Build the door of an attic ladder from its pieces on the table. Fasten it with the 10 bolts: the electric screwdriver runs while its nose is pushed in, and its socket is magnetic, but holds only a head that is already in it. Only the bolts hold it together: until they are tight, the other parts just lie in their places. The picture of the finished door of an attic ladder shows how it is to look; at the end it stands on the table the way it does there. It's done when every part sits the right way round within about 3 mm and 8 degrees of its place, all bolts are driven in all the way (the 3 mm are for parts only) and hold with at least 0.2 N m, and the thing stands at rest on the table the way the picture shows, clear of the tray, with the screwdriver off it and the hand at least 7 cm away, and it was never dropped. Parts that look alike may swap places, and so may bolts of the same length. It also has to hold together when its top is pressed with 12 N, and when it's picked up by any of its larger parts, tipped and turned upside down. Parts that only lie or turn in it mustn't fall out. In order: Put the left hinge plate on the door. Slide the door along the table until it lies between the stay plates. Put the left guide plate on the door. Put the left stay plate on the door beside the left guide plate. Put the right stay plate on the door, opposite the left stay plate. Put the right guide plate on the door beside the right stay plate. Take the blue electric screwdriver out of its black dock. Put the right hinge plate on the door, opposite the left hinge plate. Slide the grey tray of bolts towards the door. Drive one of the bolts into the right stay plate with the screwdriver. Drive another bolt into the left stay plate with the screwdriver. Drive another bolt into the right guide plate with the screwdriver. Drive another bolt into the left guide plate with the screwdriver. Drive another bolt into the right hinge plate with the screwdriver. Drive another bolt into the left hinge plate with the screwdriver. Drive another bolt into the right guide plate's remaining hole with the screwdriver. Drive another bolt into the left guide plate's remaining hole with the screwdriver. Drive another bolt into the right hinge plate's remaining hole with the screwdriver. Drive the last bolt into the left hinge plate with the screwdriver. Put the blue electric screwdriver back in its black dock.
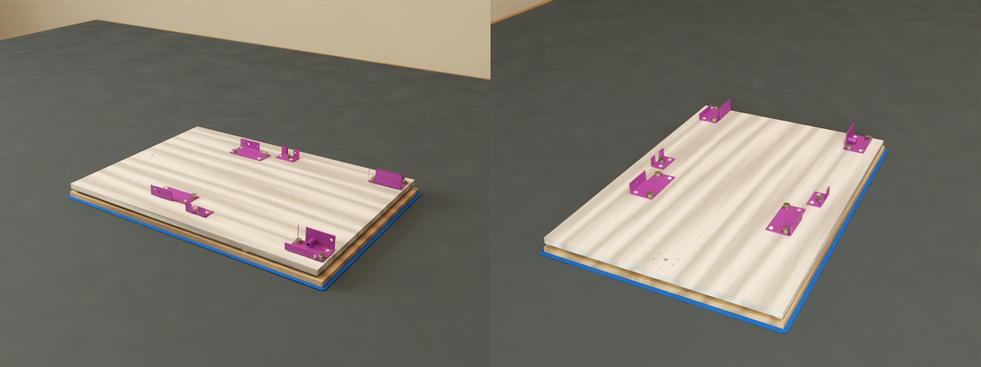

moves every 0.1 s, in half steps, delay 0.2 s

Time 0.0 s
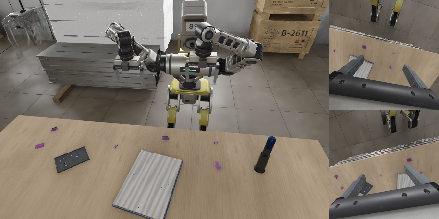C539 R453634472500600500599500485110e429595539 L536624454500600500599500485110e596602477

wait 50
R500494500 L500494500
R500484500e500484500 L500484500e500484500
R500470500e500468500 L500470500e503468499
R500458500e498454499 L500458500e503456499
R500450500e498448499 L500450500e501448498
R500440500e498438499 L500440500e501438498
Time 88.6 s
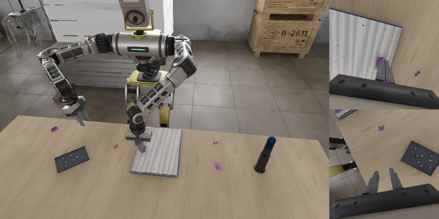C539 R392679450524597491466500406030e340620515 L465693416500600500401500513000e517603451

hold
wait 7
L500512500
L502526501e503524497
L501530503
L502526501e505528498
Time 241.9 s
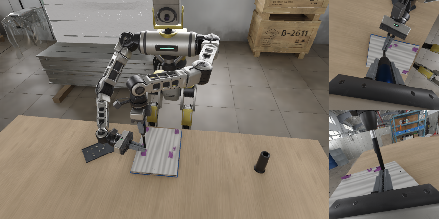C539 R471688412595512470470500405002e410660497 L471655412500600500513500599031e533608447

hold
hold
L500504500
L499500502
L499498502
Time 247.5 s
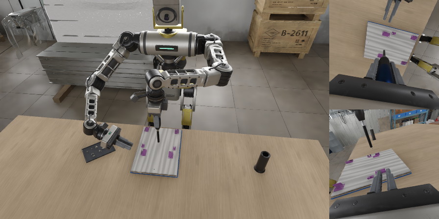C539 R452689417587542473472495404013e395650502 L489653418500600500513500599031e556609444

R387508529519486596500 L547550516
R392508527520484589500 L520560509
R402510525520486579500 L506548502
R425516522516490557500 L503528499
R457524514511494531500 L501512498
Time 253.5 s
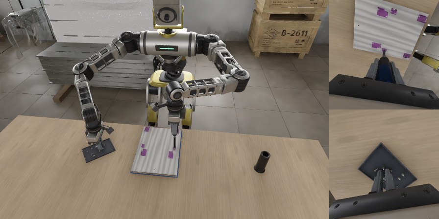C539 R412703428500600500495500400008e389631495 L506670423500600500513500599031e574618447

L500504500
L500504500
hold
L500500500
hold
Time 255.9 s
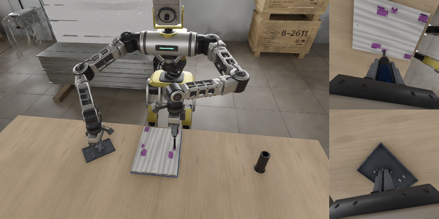C539 R412704428500600500495500400002e389632494 L506671423500600500513500599031e574620447

L500514500
L500516500
R501494498 L500518500
R503476499
R511454496498502495500 L502518501
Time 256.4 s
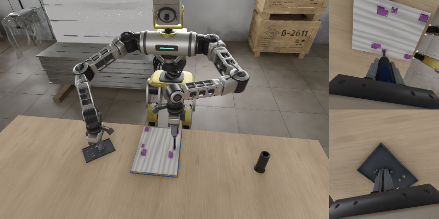C539 R412704428500600500495500400002e389632494 L505672423500600500513500599031e573620447

R531438489496502485500 L502520501
R559442480491506466500
R598464471484512432500
R624482467479514408500
R629486465479516397500
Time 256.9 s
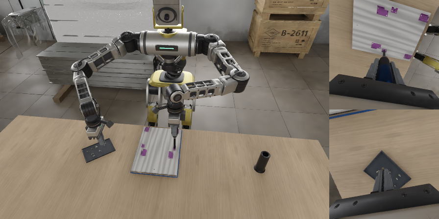C539 R419692426512599496492497400002e387629496 L506672423500600500513500599031e574620447

R627482464481516394500
R624478467484514392500
R615480467484510401500
R604488471488508423500
R589496476494504449500
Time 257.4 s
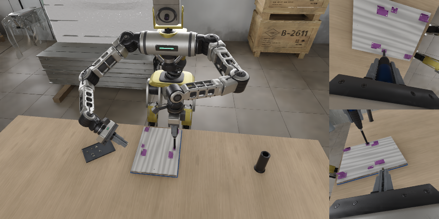C539 R452687418583551475474495403002e393647501 L506672423500600500513500599031e574620447

R563504480498502475500
R537508486
R517508492
hold
hold
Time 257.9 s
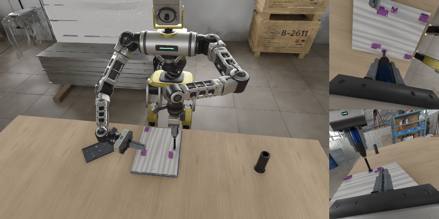C539 R472686412595512470470500405002e410660497 L506672423500600500513500599031e574620447

hold
hold
hold
hold
hold
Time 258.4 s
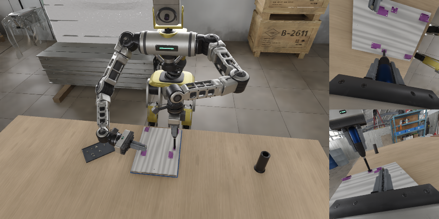C539 R472686412595512470470500405002e411660497 L506673423500600500513500599031e574620447

hold
hold
hold
hold
hold
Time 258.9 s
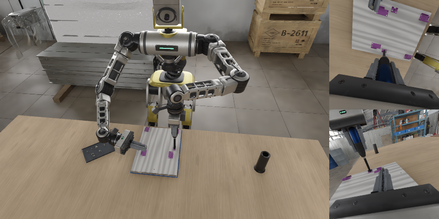C539 R472686412595512470470500405002e411660497 L506673423500600500513500599031e574620447

hold
hold
hold
hold
hold
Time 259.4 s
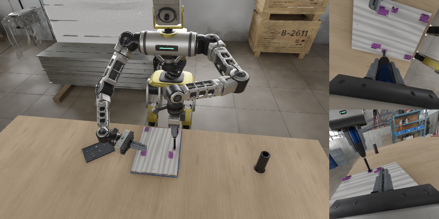C539 R472686412595512470470500405002e410660497 L506673423500600500512500599031e574620447

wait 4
L502512501
L500496500
R500500500 L500478500
L498456499
L498432499
L494414498
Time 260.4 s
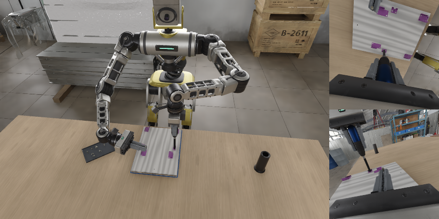C539 R472687411595512470470500405002e410660497 L506671423500600500513500599031e574620447

L488406497
L457424488
L425458478
L404484471
L399496467
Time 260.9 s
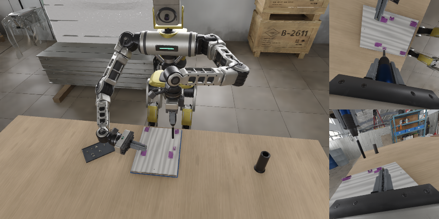C539 R472686412595512470470500405002e410660497 L502651422500600500513500599031e569610445

R500500500 L405500467
L412502471
L436506477
L461510485
L484508491
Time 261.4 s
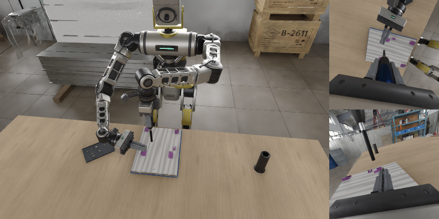C539 R472687412595512470470500405002e410660497 L477649414500600501513499599031e540606445

hold
hold
L500500500
hold
hold
hold
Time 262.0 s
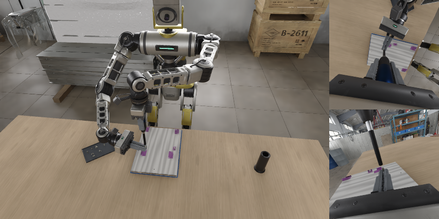C539 R472686412595512470470500405002e410660497 L472651412500600500513500599031e534606447

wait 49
L501502498
L502508494
L502512494
L501510498
L500510500
L500510500
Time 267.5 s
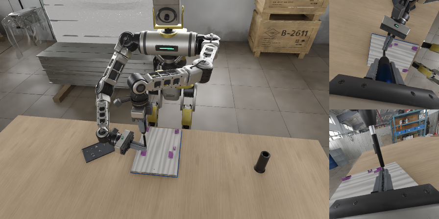C539 R472687412595512470470500405002e410660497 L472653411500600500513500599031e534606447

L500512500
L502516501
R500494500498500499496 L499516502
L499514502
hold
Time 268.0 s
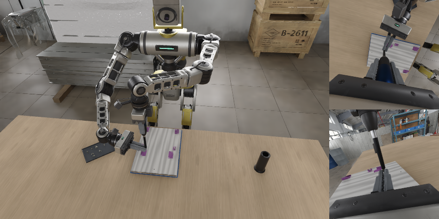C539 R472687412595513470470500405002e410660497 L472655411500600500513500599031e534608447

R501492498499500497508
L502504501
R500492500499498497508 L502502501
L500500500
R502496501499500497508 L500498500
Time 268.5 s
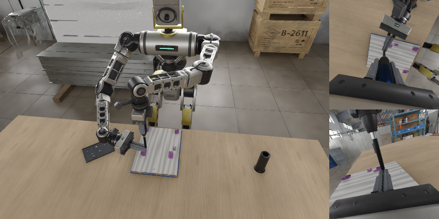C539 R472687411594513470470500405002e410660497 L472656411500600500513500599031e534608447

hold
hold
hold
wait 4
R500500500500500500515
R500498500500500500511
